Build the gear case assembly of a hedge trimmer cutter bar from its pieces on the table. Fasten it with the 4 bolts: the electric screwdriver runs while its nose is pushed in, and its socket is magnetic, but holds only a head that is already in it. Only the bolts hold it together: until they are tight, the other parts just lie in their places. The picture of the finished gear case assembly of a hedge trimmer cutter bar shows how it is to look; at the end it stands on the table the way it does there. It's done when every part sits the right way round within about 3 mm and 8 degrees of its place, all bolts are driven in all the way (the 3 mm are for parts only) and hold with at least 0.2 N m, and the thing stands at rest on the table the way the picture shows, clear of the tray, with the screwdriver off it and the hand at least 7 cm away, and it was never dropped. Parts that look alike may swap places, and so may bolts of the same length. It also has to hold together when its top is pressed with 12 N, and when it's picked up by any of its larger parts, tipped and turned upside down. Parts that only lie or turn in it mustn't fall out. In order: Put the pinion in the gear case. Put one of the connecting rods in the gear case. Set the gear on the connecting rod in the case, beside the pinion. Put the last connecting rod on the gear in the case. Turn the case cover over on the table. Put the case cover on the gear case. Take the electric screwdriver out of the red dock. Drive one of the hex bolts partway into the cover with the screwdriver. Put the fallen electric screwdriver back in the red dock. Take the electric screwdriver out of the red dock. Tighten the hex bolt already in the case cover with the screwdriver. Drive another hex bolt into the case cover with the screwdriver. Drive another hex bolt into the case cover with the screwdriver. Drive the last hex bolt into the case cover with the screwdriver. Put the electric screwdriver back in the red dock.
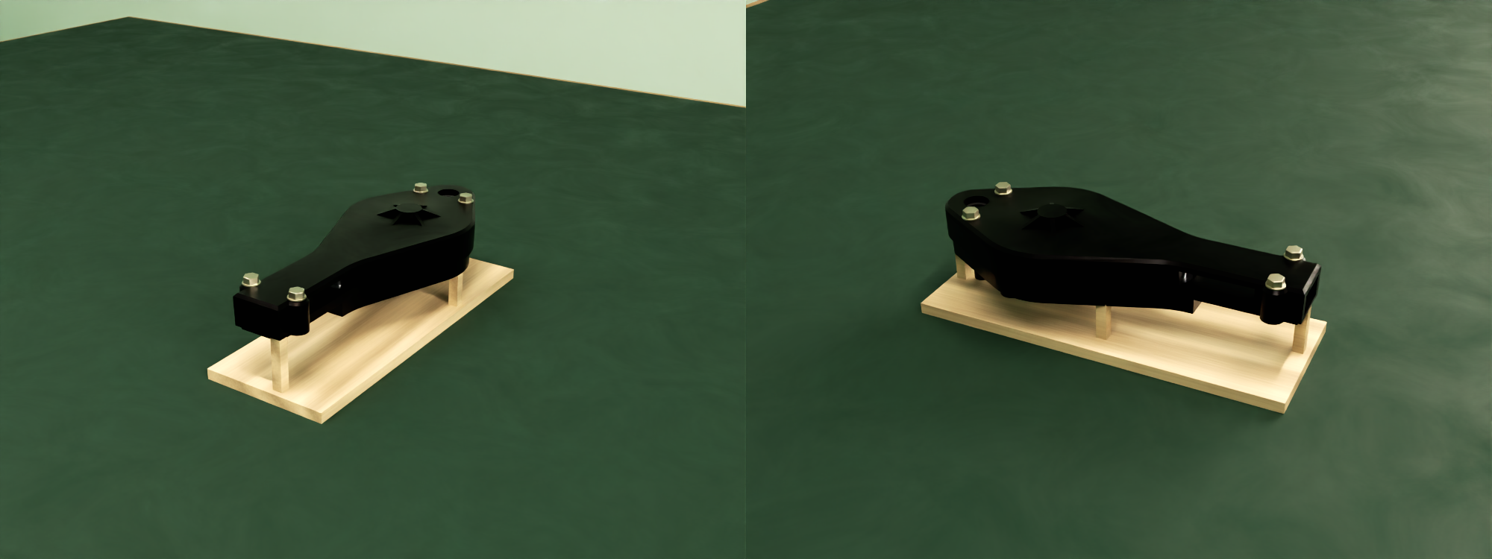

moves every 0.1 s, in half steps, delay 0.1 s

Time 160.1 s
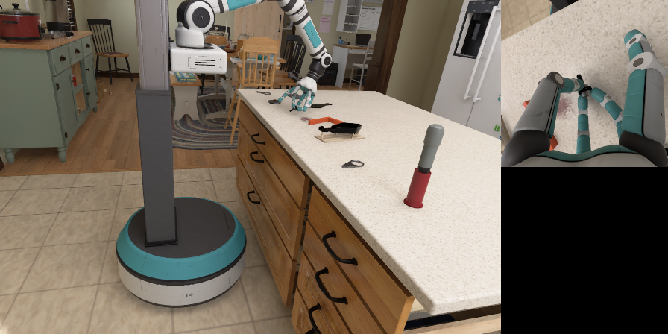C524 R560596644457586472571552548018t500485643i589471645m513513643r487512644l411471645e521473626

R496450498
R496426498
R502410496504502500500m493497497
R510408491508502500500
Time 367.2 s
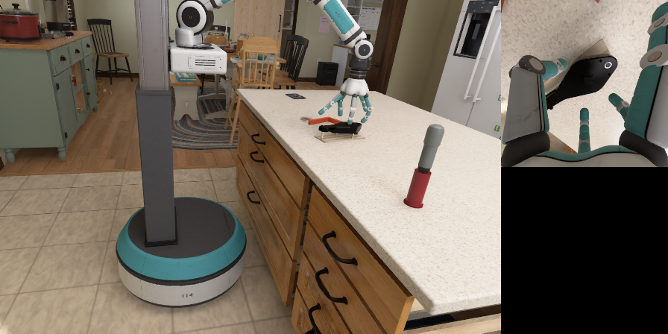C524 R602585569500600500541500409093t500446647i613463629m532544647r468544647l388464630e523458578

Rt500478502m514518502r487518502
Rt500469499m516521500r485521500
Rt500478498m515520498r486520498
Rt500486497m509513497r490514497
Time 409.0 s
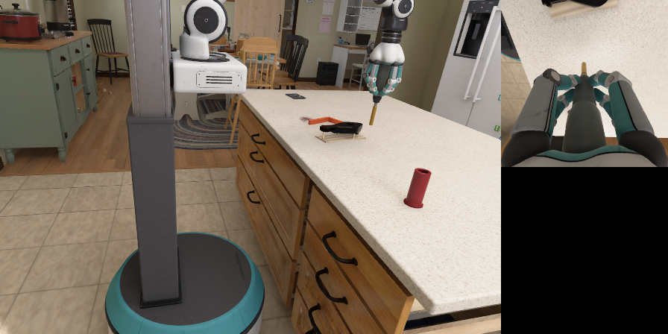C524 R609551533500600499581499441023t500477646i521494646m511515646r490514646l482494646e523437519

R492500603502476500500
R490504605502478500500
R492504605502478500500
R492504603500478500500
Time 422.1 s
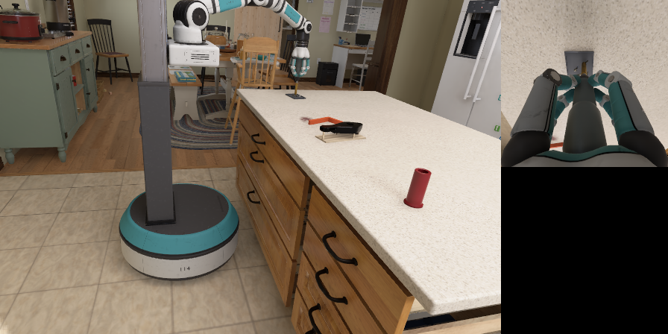C524 R573574748501600500576499435023t500477646i521494646m511514646r490514646l482494646e501479683

R496498504500574498500t502528482
R496498504502562500500t502528482
R496496502502544500500t502528482
R498494500500526500500t502528482
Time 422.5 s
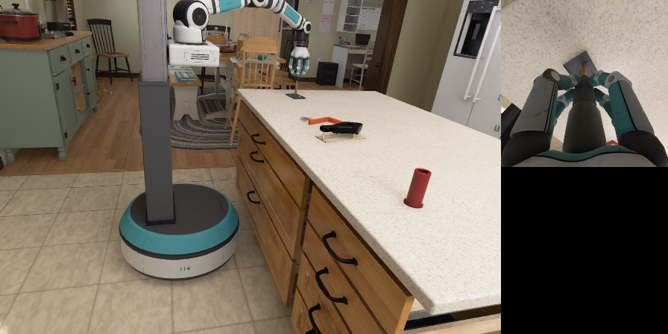C524 R573574749501600500539499408023t500477646i521494646m511514646r490514646l482494646e501480683

R498490498t502528483
R498482498t502528482r523470469
R498474496t502528482
R498476496t502528482
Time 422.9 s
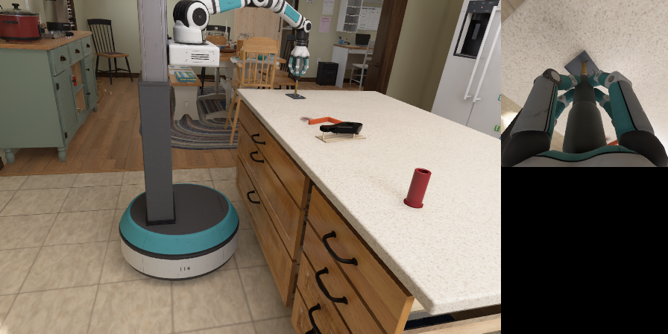C524 R573572749501600499535499406023t500477646i521494646m511514646r490514646l482494646e500478683

Rt502528482
Rt502528482
Rt502528482r522470469
Rt502528482
Rt502528482
Rt502528483
Rt502528483
Rt502528482
Rt502528482
Rt502528482
R498496498498496498500t502528482
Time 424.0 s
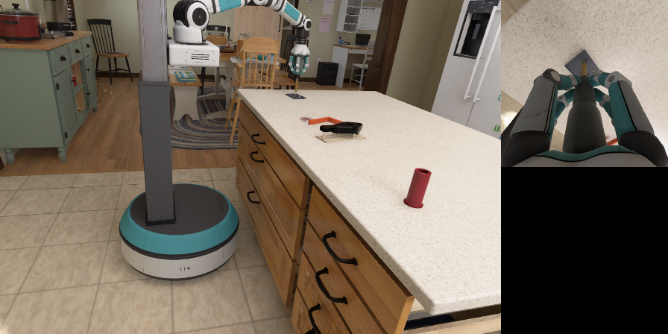C524 R573571749501600499535499406023t500477646i521494646m511514646r490514646l482494646e500478683

R494496498496486494500t502528482
R488494497487470491500t502528482
R482494495479450487500t502528482
R476494493471436486500t502528482
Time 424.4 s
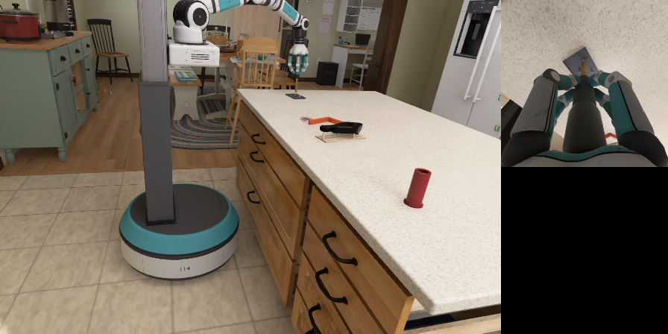C524 R571571748508599491555488417023t500477646i521494646m511514646r490514646l482494646e497476685

R473496491465428486500t502528482
R473498489459424486500t502528482
R473498489457424488500t502528482
R473498489456426492500t502528482
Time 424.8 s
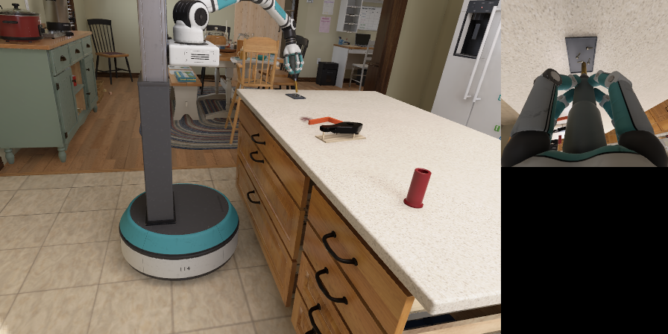C524 R566571746528592473586463466023t500477646i521494646m511514646r490514646l482494646e490472690

R473498491454428495500t502528482
R473498491452430497500t502528482
R473500491452430499500t502528483
R475500491450432501500t502528483
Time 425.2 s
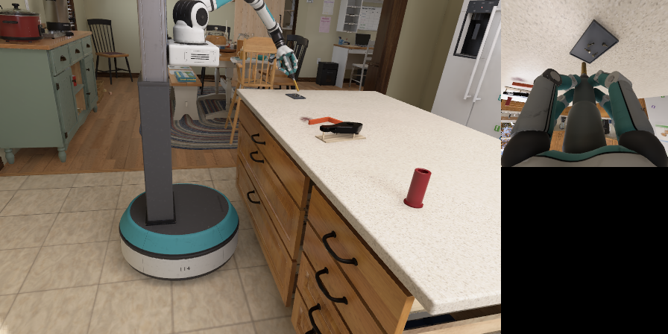C524 R562571745549579463587460529023t500477646i521494646m511514646r490514646l482494646e483469694

R475500491448436501500t502528483r522470470
R475500489448438501500t502528482
R475500489448440501500t502528482
R475500489446442501500t502528483
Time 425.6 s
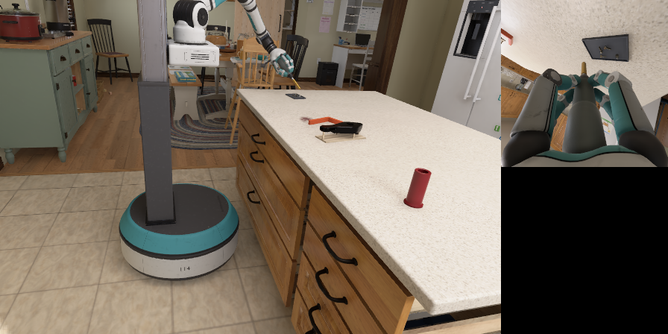C524 R557572743567564462560483578023t500477646i521494646m511514646r490513646l482494646e477467696

R475500489446442503500t502528483
R477498487446444503500t502528482
R477498487446448501500t502528482
R477500487444450501500t502528483
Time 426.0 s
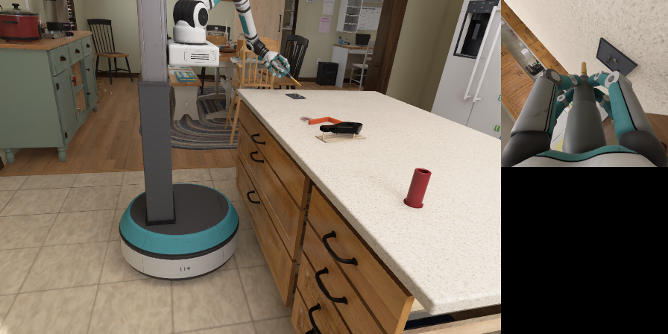C524 R553572741581551470522521595023t500477646i521494646m511514646r490514646l482494646e472465697

R477498489444450501500t502528483
R479498489446450501500t502528482
R479500487446452501500t502528482i457511460
R479500489446454499500t502528482m475465463
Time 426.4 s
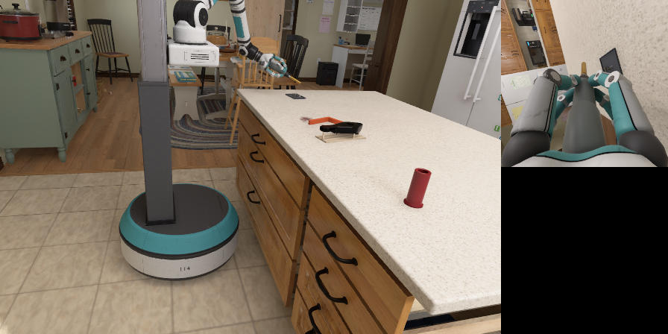C524 R549572739589542483487559579023t500477646i521494646m511514646r490514646l482494646e469462696

R479498491446454499500t502528482i457511461
R479498491446454499500t502528482
R477500489446454497500t502528482
R477498487446456497500t502528482
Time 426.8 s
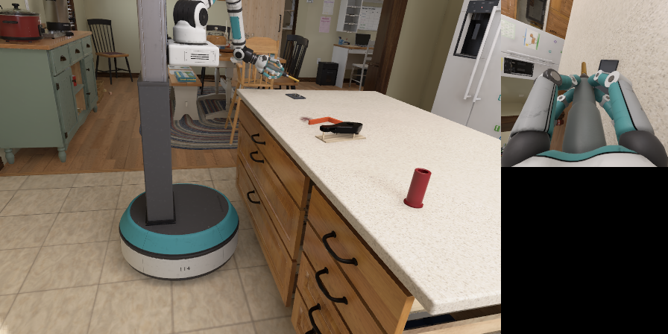C524 R545572738593537500466585540023t500477646i521494646m511514646r490514646l482494646e468459695

R479498485448456495500t502528482
R483498485448456493500t502528482
R483498487448454493500t502528482
R481500489448454493500t502528482
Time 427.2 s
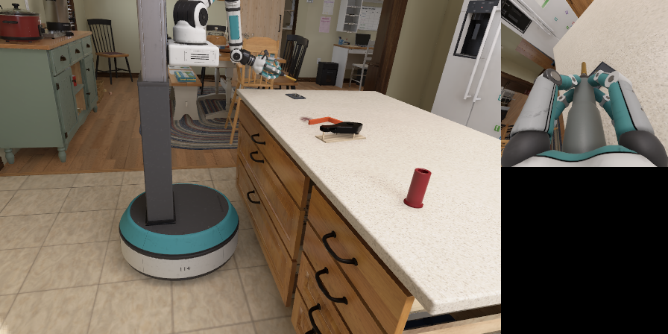C524 R541573736592536517465593490023t500477646i521494646m511514646r490514646l482494646e468455692

R479500487449454489500t502528482
R479518487455460488500t502528482
R481548491465468490500t502528482
R490566495480478493500t502528482
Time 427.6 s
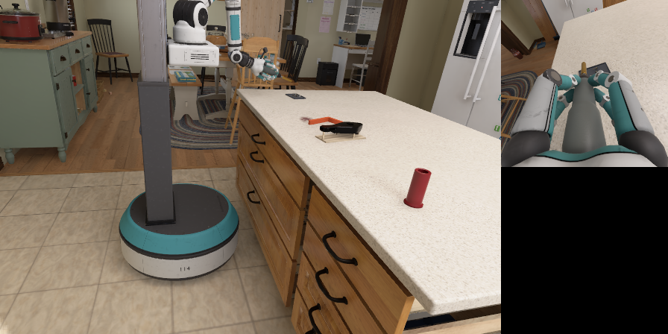C524 R536578735587537532481585451023t500477646i521494646m511514646r490514646l482494646e471456692

R502566498492490496500t502528482
R510550499t502528482
R516528501t502528482
R514510501t502528482
